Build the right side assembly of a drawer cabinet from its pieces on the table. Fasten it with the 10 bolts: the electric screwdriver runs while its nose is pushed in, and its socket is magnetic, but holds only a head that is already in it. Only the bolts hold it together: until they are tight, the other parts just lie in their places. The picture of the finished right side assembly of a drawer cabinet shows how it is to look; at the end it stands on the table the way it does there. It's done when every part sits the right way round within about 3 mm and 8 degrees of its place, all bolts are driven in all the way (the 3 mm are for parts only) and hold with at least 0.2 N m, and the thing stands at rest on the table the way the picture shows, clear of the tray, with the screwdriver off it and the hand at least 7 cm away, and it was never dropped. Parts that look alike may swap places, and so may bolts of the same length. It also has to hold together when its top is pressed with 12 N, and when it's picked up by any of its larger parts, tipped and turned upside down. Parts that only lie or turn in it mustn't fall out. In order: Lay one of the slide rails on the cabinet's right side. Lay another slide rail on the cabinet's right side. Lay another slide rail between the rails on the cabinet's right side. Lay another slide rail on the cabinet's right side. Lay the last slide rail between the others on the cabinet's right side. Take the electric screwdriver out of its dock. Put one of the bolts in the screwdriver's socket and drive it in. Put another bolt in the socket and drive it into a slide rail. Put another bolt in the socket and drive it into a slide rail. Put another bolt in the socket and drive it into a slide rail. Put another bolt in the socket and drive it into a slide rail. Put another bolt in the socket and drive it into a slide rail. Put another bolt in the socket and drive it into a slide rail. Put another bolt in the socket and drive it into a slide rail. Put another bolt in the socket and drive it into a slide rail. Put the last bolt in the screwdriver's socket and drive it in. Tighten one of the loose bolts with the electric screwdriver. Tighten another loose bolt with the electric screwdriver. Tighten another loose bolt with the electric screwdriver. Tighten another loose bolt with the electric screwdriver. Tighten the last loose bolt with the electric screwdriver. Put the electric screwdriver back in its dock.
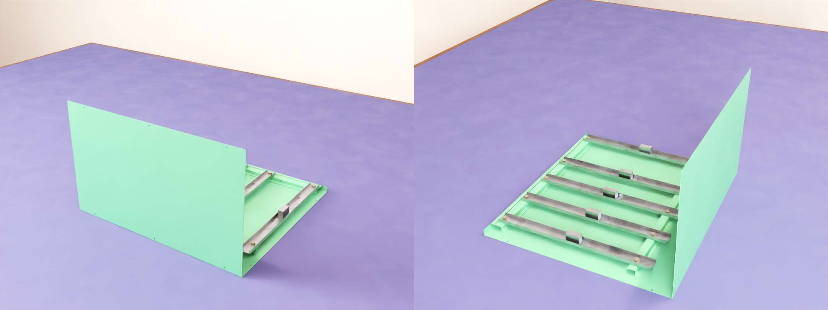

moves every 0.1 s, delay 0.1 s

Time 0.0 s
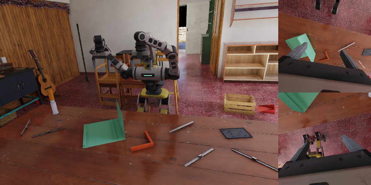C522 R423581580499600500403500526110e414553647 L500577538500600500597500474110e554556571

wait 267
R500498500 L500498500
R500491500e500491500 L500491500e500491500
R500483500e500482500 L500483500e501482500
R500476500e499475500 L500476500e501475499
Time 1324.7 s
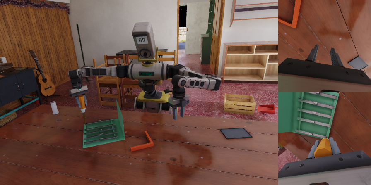C522 R397628514516597480423499436033e384588596 L549631468501600500587499549040e608596505

R498502501500501500500
hold
R500500500
R501500500
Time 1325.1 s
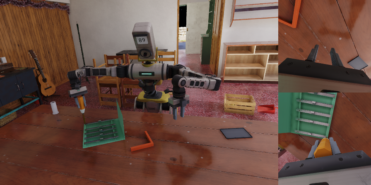C522 R396629514516597479422500437033e384589596 L549631468501600500587499549040e608596505

hold
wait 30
R500499500
R500501500
R500503500
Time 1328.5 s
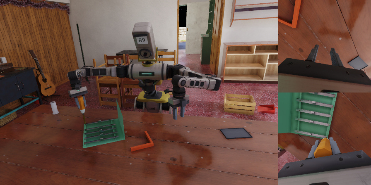C522 R396629514516597479422500437032e384589596 L549631468501600500587499549040e608596505

R500503500
R501502500
R501502501
R500502501
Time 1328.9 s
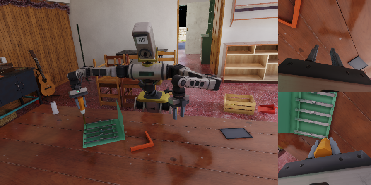C522 R397631514516597479422499437032e384589596 L549631468501600500587499549040e608596505

R500502500
R500503500
hold
R500499500
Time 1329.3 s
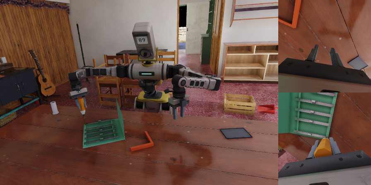C522 R397631514516597479422500437032e384589596 L549631468501600500587499549040e608596505

hold
hold
hold
hold
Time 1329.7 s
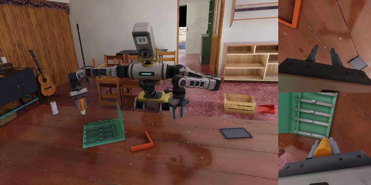C522 R397631514516597480422500437032e384589596 L549631468501600500587499549040e608596505

hold
hold
hold
hold
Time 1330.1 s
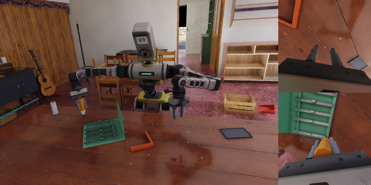C522 R397631514516597480422500437032e384589596 L549631468501600500587499549040e608596505

hold
hold
hold
hold
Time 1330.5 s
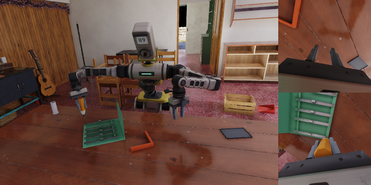C522 R397631514516597480422500437032e384589596 L549631468501600500587499549040e608596505

hold
hold
hold
hold
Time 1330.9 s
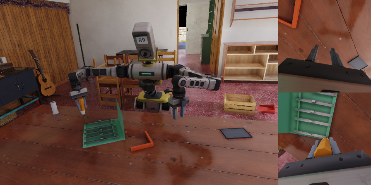C522 R397631514516597480422500437032e384589596 L549631468501600500587499549040e608596505

R500501500
R500503500
R500505500
R499507500
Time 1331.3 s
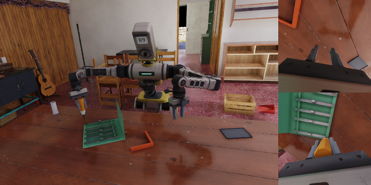C522 R397632514516597480422500437032e384589596 L549631468501600500587499549040e608596505

R499507500
hold
R500506500
hold
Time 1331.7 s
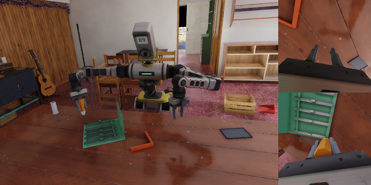C522 R397632514516597480422500437032e384589596 L549631468501600500587499549040e608596505

hold
hold
hold
hold
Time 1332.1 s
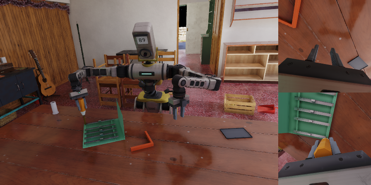C522 R397633514516597480422500437032e384589596 L549631468501600500587499549040e608596505

hold
hold
hold
hold
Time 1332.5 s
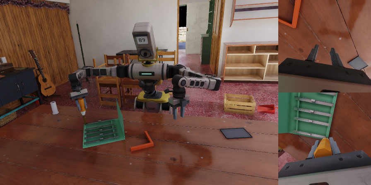C522 R397633514516597480422500437032e384589596 L549631468501600500587499549040e608596505

hold
hold
hold
R500503500
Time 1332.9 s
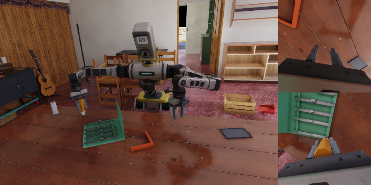C522 R397633514516597480422500437032e384589596 L549631468501600500587499549040e608596505

R499500500
R499498500
hold
hold
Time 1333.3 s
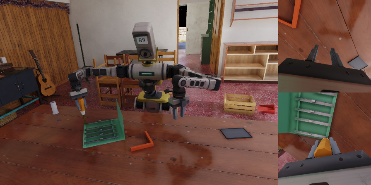C522 R396632514516597480422500437032e384589596 L549631468501600500587499549040e608596505

hold
hold
hold
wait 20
R498500500500500499500
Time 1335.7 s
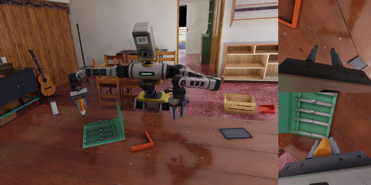C522 R396632514516596479422500437032e384589596 L549631468501600500587499549040e608596505

R495500499500500496500
R491501499501500492500
R486501499501500487500
R483502499501500484500
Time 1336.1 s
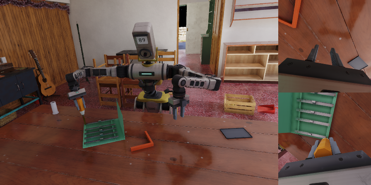C522 R394632514523595480423506437032e384589596 L549631468501600500587499549040e608596505

R482503499501500483500
R482504499501500483500
R483505500501500484500
R486505500501500487500
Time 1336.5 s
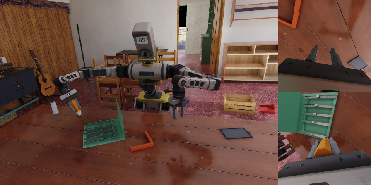C522 R386633513546587481427526437032e384590592 L549631468501600500587499549040e608596505

R490503500501500490500
R493499499501500495500
R495495500501500498500
R495492502500500501500
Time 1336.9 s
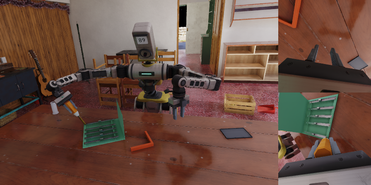C522 R381634513559578482431538438032e384592585 L549631468501600500587499549040e608596505

R493493506500500504500
R493494507500500505500
hold
hold
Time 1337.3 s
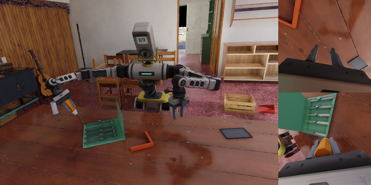C522 R379632515555581482430534438032e384591588 L549631468501600500587499549040e608596505

hold
hold
hold
hold
hold
R500499501
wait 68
R500495500
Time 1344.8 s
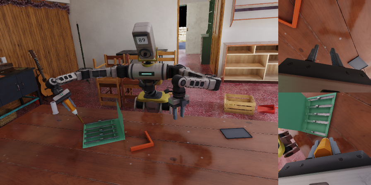C522 R379632515555581482430534438032e384591588 L549631468501600500587499549040e608596505

R499489501500501500500
R494482505500503501500
R487479511500506502500
R478479517500511504500
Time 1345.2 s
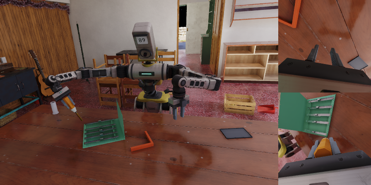C522 R377626517554582481427533440032e384590588 L549631468501600500587499549040e608596505

R472480521500516505500
R470483523500518505500
R469485524501518506500
R468486525502518506500
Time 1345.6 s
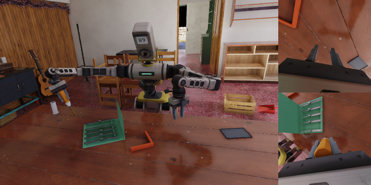C522 R363618527540586468411527462032e384589600 L549631468501600500587499549040e608596505

R468487525502518506500
R467488526502518505500
R467489526502518505500
R467490527503519505500
